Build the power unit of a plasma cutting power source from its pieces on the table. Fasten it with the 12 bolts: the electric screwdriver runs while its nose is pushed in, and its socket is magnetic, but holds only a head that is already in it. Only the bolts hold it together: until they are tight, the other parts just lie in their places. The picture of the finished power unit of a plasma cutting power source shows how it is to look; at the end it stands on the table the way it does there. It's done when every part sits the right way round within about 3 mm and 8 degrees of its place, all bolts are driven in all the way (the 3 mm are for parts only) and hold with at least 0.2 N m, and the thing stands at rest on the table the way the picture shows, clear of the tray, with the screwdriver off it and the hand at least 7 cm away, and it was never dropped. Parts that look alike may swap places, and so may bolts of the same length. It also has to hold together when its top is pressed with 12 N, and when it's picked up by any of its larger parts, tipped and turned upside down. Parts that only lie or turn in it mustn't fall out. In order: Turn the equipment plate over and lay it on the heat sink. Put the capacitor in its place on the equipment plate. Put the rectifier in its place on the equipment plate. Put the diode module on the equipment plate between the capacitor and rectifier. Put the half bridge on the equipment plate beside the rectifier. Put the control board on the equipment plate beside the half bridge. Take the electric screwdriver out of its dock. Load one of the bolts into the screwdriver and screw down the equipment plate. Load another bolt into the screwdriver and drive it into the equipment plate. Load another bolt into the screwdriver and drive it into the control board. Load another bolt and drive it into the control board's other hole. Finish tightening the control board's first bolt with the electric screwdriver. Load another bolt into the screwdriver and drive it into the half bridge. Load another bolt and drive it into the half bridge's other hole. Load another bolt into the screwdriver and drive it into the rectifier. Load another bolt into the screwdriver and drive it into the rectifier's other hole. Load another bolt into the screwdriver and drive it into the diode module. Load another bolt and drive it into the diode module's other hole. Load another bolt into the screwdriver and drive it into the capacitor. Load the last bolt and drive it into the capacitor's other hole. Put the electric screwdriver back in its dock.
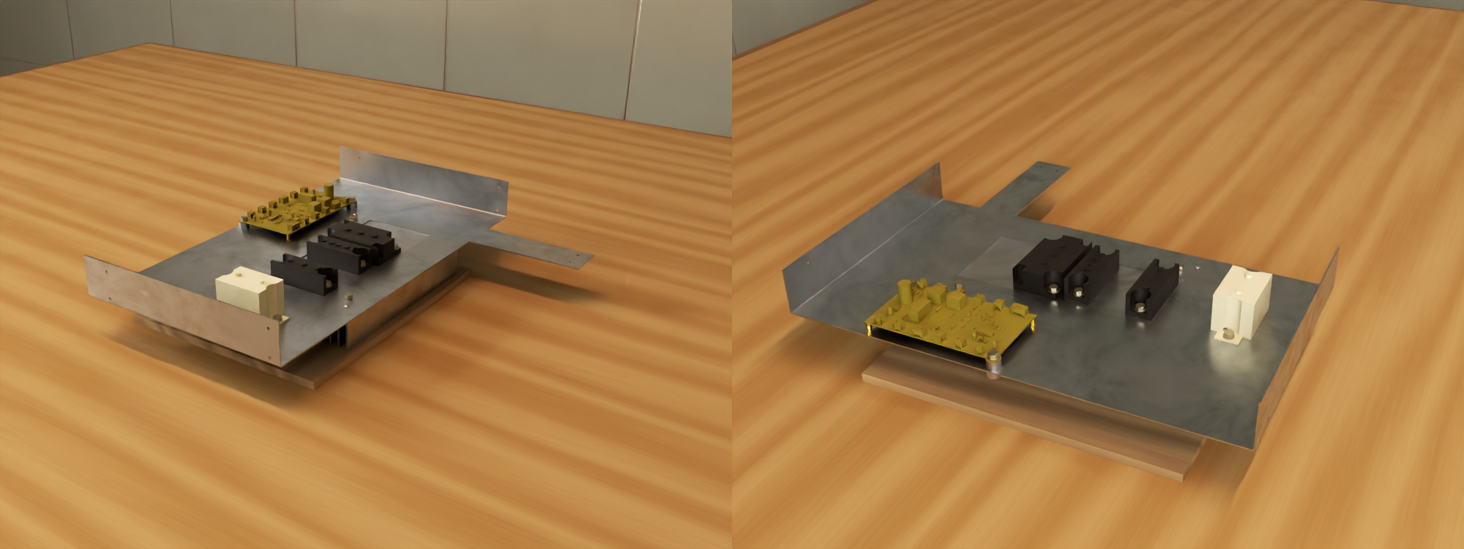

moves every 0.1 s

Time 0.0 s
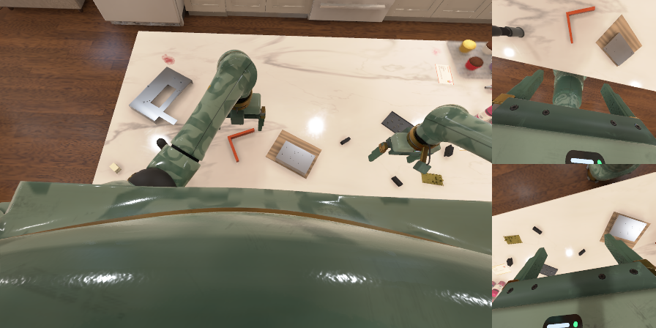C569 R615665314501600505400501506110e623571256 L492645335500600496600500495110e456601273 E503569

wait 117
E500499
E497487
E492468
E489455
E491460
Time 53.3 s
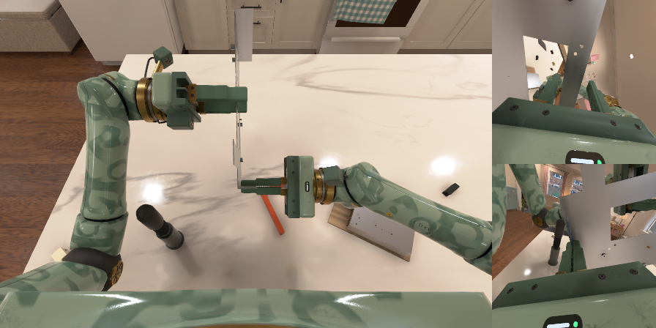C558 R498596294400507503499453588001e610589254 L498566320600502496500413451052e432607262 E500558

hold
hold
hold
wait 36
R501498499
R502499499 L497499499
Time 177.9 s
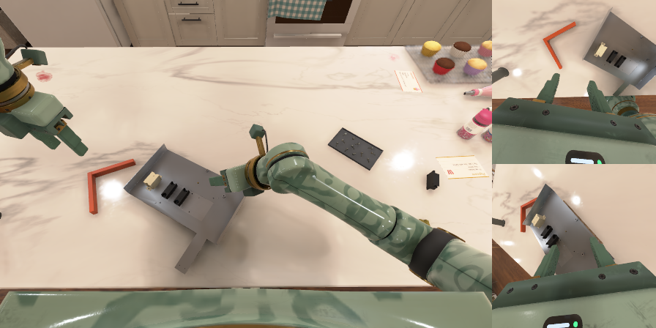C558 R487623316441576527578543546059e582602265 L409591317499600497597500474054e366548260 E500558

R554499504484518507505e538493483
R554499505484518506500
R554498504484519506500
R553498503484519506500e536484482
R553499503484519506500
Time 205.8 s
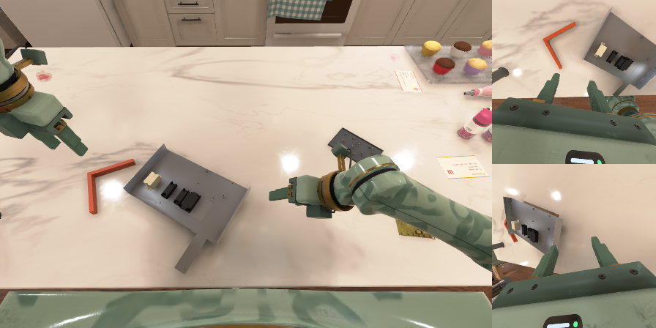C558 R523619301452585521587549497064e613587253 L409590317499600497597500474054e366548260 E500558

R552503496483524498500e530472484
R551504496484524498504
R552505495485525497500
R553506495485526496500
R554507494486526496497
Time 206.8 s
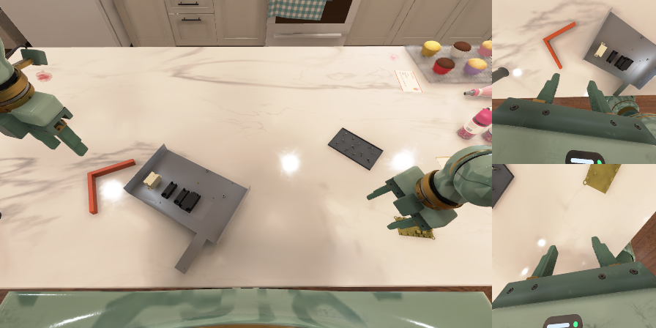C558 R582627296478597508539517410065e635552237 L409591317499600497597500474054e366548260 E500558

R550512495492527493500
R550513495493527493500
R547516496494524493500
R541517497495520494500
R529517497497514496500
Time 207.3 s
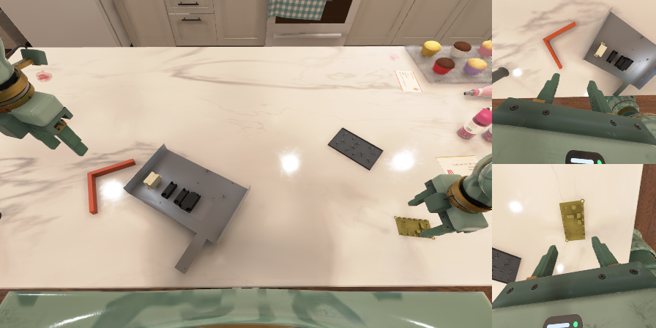C558 R608636294492600503495502400065e636546235 L409591317499600497597500474054e366548260 E500558

R515517497498508497500
R506514498
R502509499
R500505500
hold
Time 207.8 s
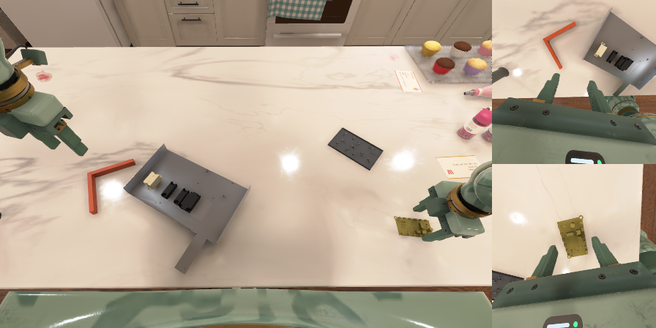C558 R612642293495600501487500401065e636550236 L409591317499600497597500474054e366548260 E500558

hold
hold
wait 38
R500502499
R500504499500501500500
R500508499
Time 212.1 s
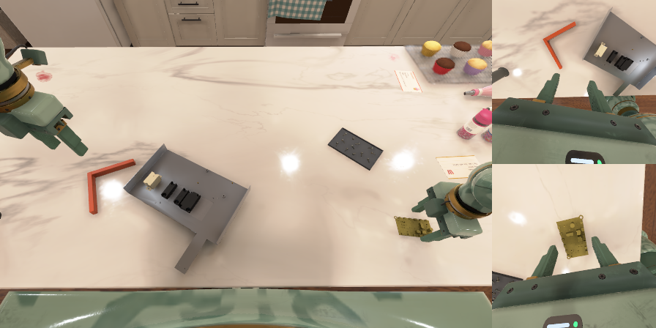C558 R612643293495600501487501401065e636550236 L409591317499600497597500474054e366548260 E500558

R500510499
R500510500501500500500
R499509500
R500508499
R500506499
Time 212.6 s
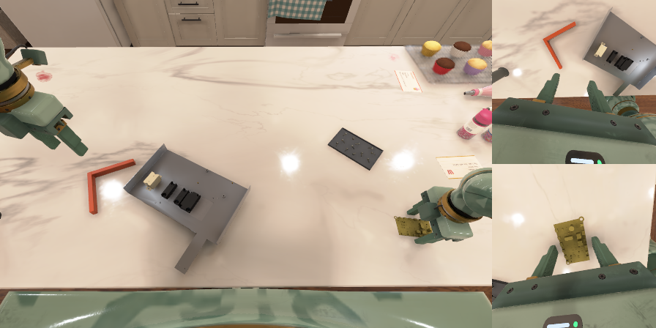C558 R612648293495600502487501401065e635554236 L409591317499600497597500474054e366548260 E500558

R499504500
hold
R499503500
R499503500500501500493
hold
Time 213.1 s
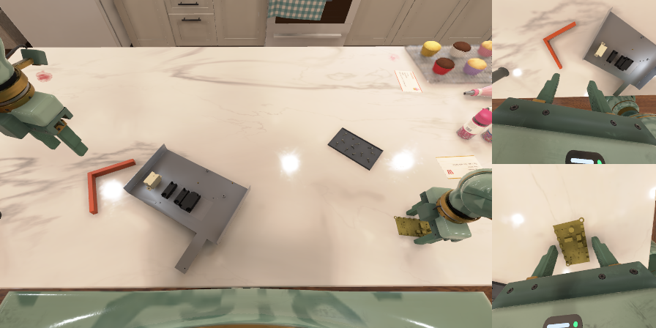C558 R612649293495600502487501401062e635555236 L409591317499600497597500474054e366548260 E500558

R500503500500500500493
hold
R500503500500500500493
hold
R500503499500500500493
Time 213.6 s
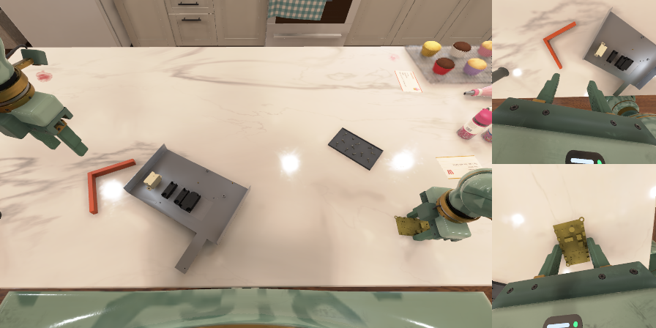C558 R612649293495600502487501401048e635555236 L409591317499600497597500474054e366548260 E500558

hold
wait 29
R500501499
R500497499
R499490499
R499481500
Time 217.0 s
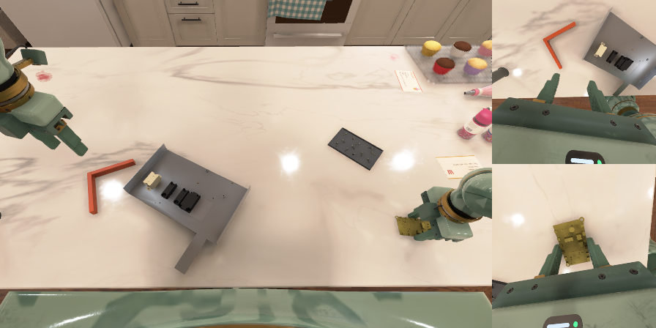C558 R612647292495600502487501401048e635553236 L409590317499600496597500474054e366548260 E500558

R494476502
R485477504500501500500
R474480507500503500500
R461483510500504501500
R454486511500504501500
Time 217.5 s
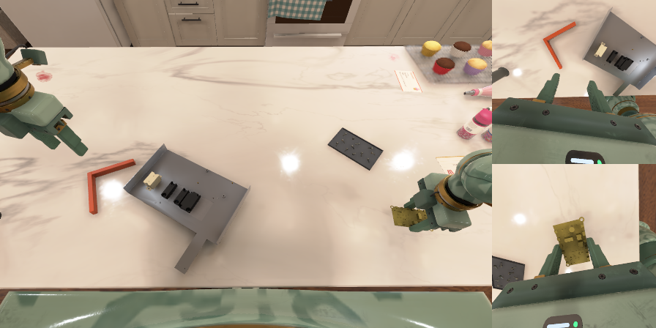C558 R601636296495600502483501401048e635554238 L409590317499600497597500474054e366548260 E500558

R452490510499504500500
R451491510499504500500
R451491510500504500500
R450492510500504500500
R450493510500504500500
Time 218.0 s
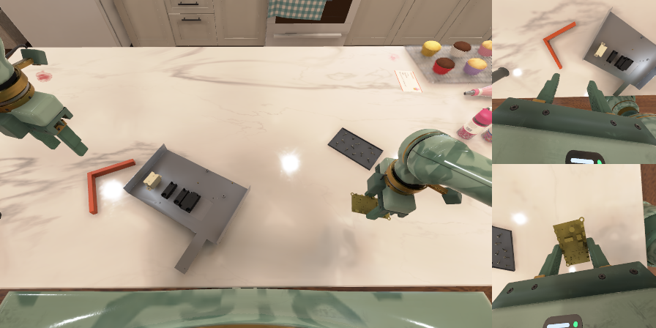C558 R574631301495600502475501403048e625572251 L409590317499600497597500474054e366548260 E500558

R450493510500504500500
R450492510500504501500
R450493510500504501500e465518534
R450495510499504501500
R449497509500504500500
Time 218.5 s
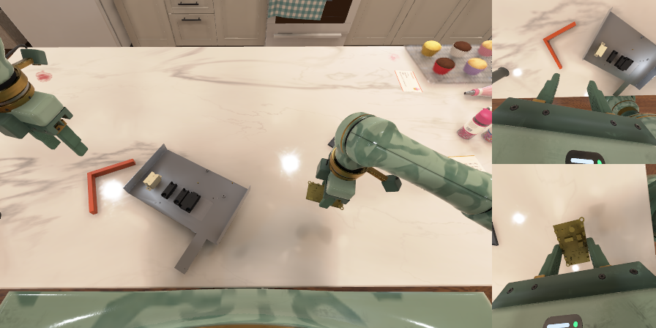C558 R547627307494600502468500405048e607582270 L409590317499600496597500474054e366548260 E500558

R450498510500504500500
R450498510500504501500e457507526
R451498509500504501500
R451498509500504501500
R450499510500504501500e454502518
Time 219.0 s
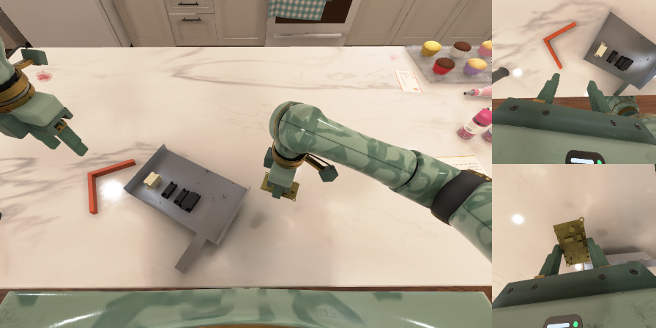C558 R520626313495600502461500408048e584585285 L409591317499600497597500474054e366548260 E500558

R451501510500504501500
R451502510501504501500
R452502511501504501500e452500507
R452502511500504501500
R455504509500504501500
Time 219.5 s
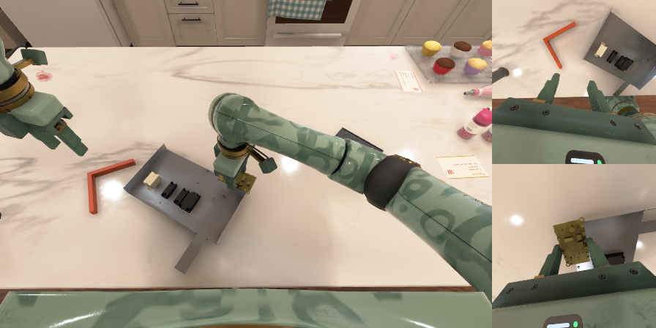C558 R493627319495600501454499411048e557584291 L409590317499600496597500474054e366548260 E500558

R460507507501503501500
R471511504501503501500
R484516502
R494517501
R499515501
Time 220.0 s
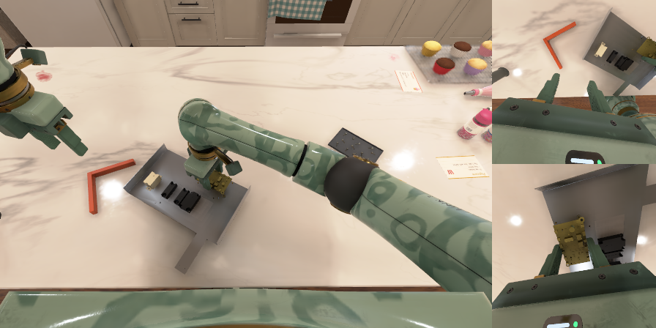C558 R480634321495600502450499413048e543583290 L409590317499600497597500474054e366548260 E500558

R501511501
R501507500
R501503500
hold
hold
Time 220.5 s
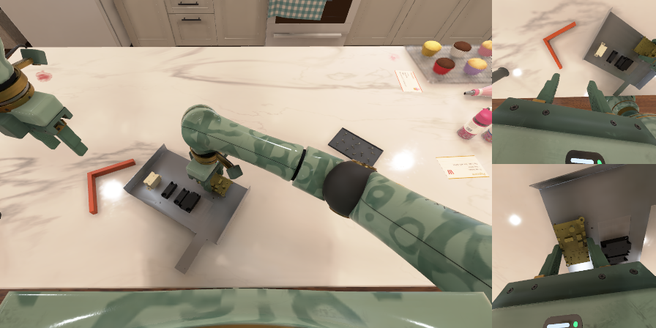C558 R480637322494600502450499413048e543584289 L409590317499600496597500474054e366548260 E500558

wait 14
R500500500
R500501500499500500500
R501502500499500501500
R501503500499500501500
R501504500499500501500
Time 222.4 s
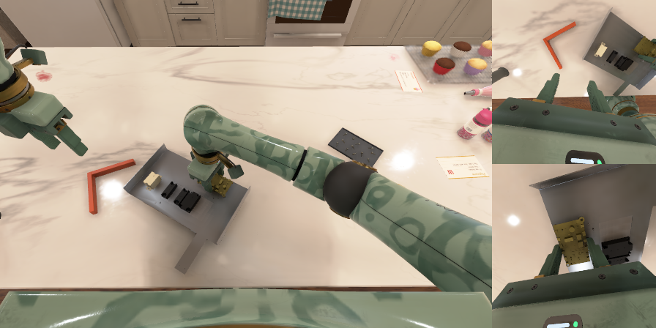C558 R480638322494600501450497413048e543585288 L409590317499600497597500474054e366548260 E500558

R500503499
hold
R500501499
hold
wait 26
R500501500500500501514
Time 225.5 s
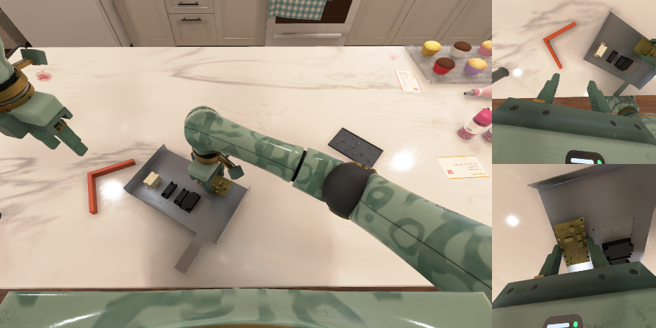C558 R480639322493600500451497413048e543585288 L409590317499600497597500474054e366548260 E500558

R500501500500500501509
hold
hold
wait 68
E502500
E518500
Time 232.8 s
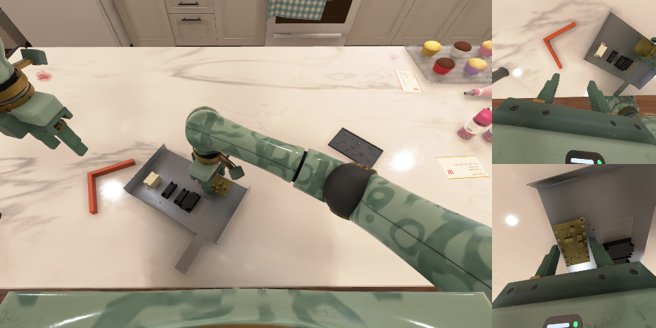C558 R480639322493600500450497413057e543585288 L409590317499600496597500474054e366548260 E500558

E547500
E577500
E593500
E589500
E564500
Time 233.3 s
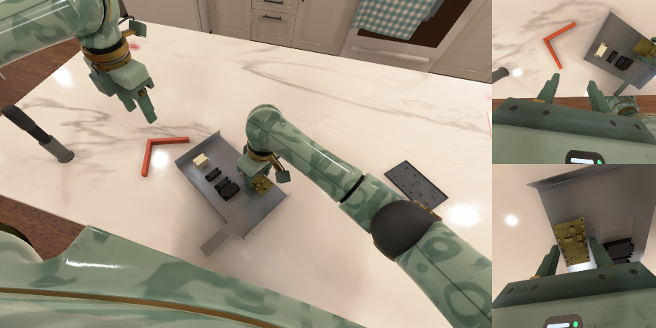C558 R514639322493600503423497437057e561585268 L446590344498600497581500441054e386548305 E521558

hold
hold
hold
hold
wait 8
R500499500
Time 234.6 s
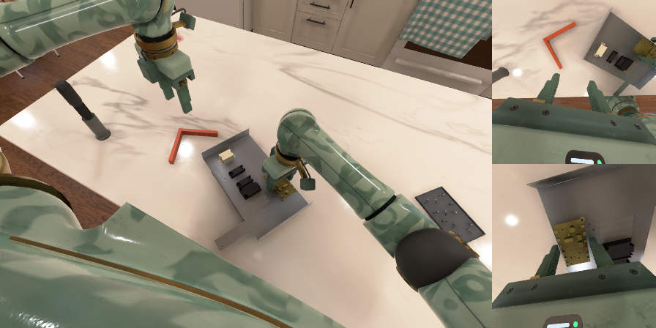C558 R525639320494600504416497447057e565585260 L460590349497600497573500432054e395548319 E528558

R500496500 L495498501
R500492499 L488495503500501500504
R500486499 L477491507
R502480498500501500500 L466488511500502500500
R508477494500502499500 L458488513500503500500
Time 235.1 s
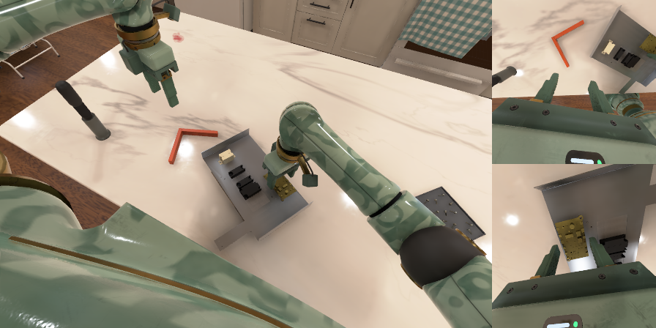C558 R525633320493600504415497447057e567584261 L450587353498600497572500431058e390544314 E528558

R516476489500504499500 L454489513500503500500
R525474484499506500500 L451490513500502501500
R533474479499508500500 L451492513500502501505
R539475477499510499500e542491486 L451494513500503500500
R541476477499510499500 L452495512500503500500
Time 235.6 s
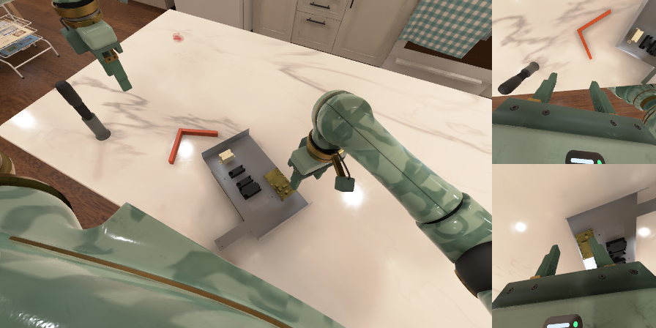C558 R539620310495600505409498458057e584580256 L424583361498600497568500427063e380534302 E528558

R542476476499510499500 L451496513500503501500
R542477475498510499500e541482480 L452497515500503501500
R542479475498510499500 L451499516501503501500
R541481475499510500500 L451501515501503501500
R542482474499511500500 L451504514500503501500
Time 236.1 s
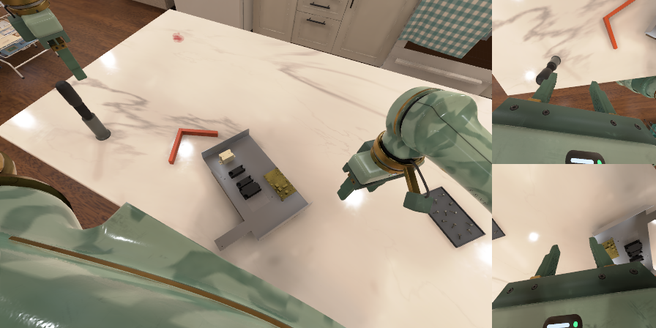C558 R561608297497600506403499476057e607571244 L397582369497600497564500423063e377530297 E528558

R543482474499511499500e532482468 L452506513500502501500
R542482475499510499500 L457510512500502501500
R542483474499510499500 L464514510501502501500
R541485475499510500500 L476516507
R540486476499510500500e517486463 L488517504
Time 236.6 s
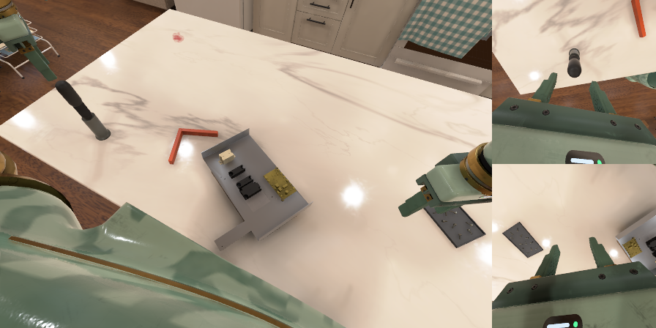C558 R584599282499600506400500495057e622561224 L376588375497600497561500421063e378533300 E528558

R539489475499510499500 L496514502
R539490475499511499500 L500510501500501500500
R540491475499510499500
R541491476500510499500
R538492477500510499500
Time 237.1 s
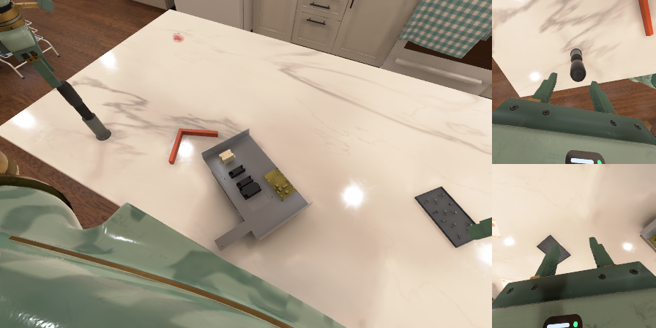C558 R605593269502600506401501514057e627554203 L376593376497600497560500420063e379534301 E528558

R534493479500509500500e502491471
R526495484500506500500
R516497490499503499500 L500500500
R508498495499502499500
hold
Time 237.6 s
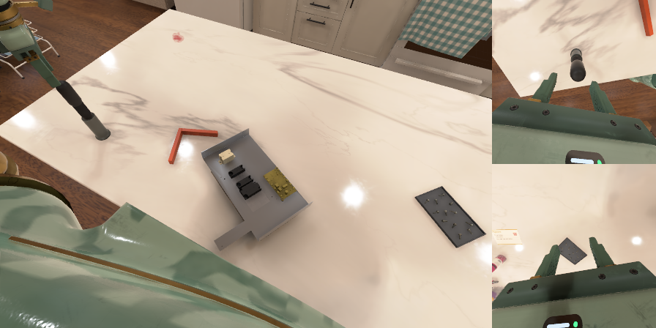C558 R617591261503600505403501524057e628550193 L375592376497600498560500420063e379534301 E528558

hold
hold
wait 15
L502501499
L503505499500499500500
L504511499
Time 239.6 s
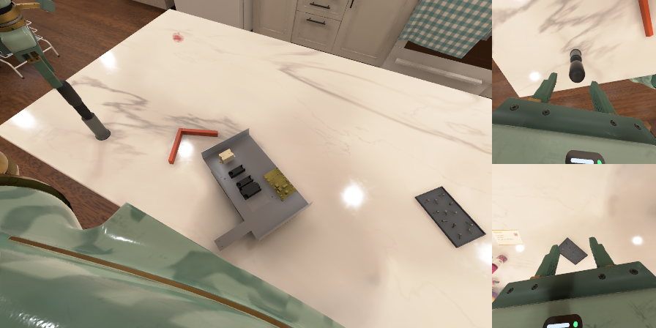C558 R617591261503600505403502524057e628550193 L376593375496600497561500421063e379534301 E528558

L505518499
L504526499
L502530499
L501530500500500500500
L500526500
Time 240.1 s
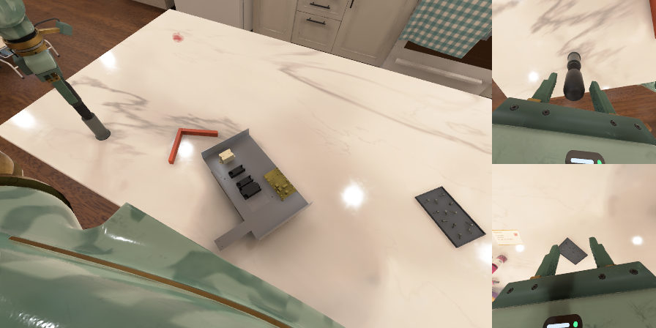C558 R617591261503600505403502524057e628550193 L378607375496600497561500421063e380537302 E528558

L500519500
L500512499
L500507499
L500503499
hold
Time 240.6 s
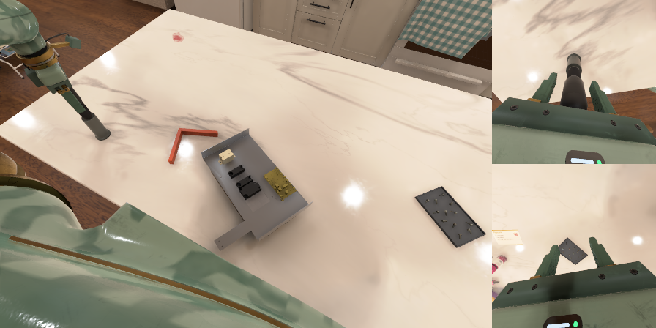C558 R617591261503600505403502524057e628550193 L378614375496600497561500421063e381539303 E528558

hold
L500499500500500500460
L500499500500500500460
L500499500500500500460
L500500499500500500490
L500500499500500500490
L500500499500500500490
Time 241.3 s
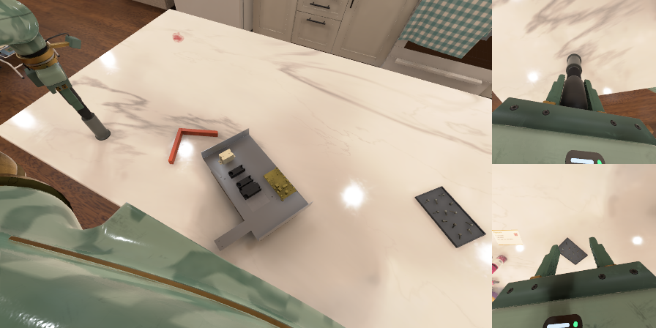C558 R617591261503600505403502524057e628550193 L378614375496600497561500421035e380539303 E528558

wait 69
L500499499
L500496499
L499492499
L499483500
L499475500
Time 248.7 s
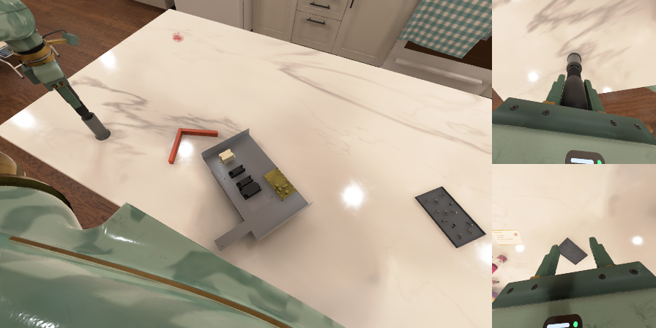C558 R617591261503600505403502524057e628550193 L378610375496600497561500421035e380538303 E528558

L500470500
L501468500
L501468500
L500469500
L500471500
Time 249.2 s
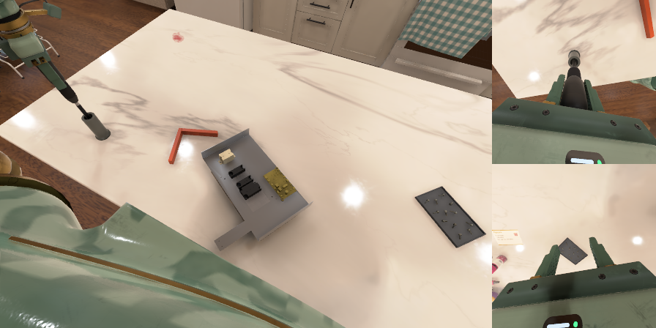C558 R617591261503600505403502524057e628550193 L378594375496600497561500421035e379534300 E528558

L500475499
L500482499
L500488499
L500494500
L500497500
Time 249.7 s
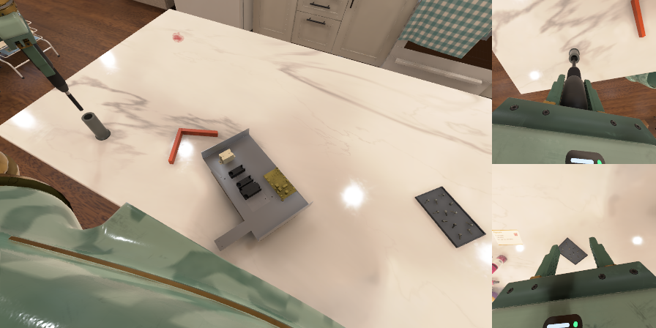C558 R617591261503600505403502524057e628550193 L377586375496600497561500421035e378533300 E528558

hold
hold
hold
B500499502
B500493513
B501485528
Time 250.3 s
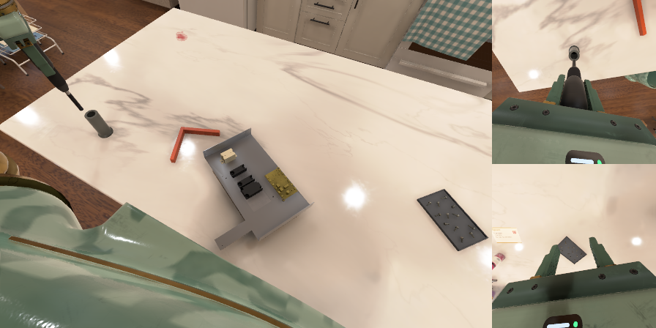C558 R617590261503600505403502524057e627550191 L378586375497600497561500421035e379533301 E528558

B502479539
B502479538
B501485527
hold
hold
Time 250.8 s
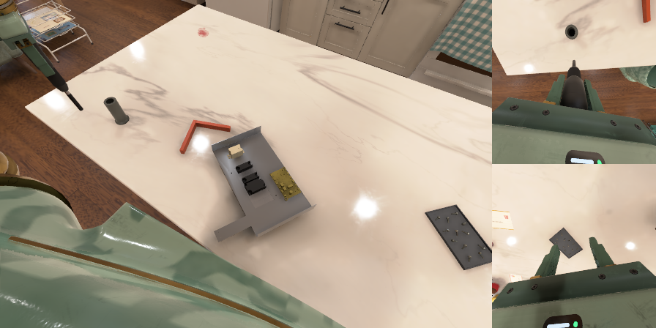C558 R617591261503600505403502524057e628550193 L378586375496600497561500421035e378533300 E528558

hold
hold
hold
hold
hold
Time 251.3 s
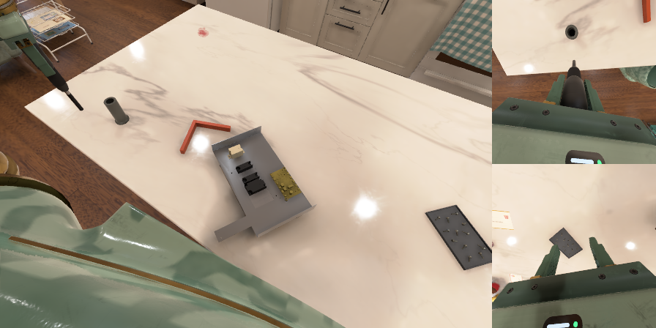C558 R617591261503600505403502524057e628550193 L378586375496600497561500421035e378533300 E528558

hold
hold
hold
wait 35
R503503501500503500500
R507507504500507500500
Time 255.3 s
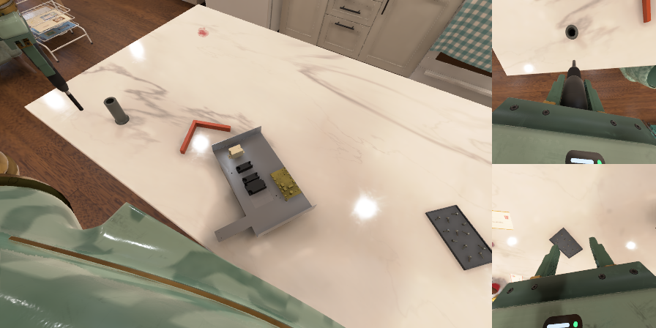C558 R617591261503600505403502526057e628550193 L378586375496600497561500421035e378533300 E528558

R514514508500513500500
R522522513500519500500
R526529516501524500500
R528533517501527499500
R528536518501529499500
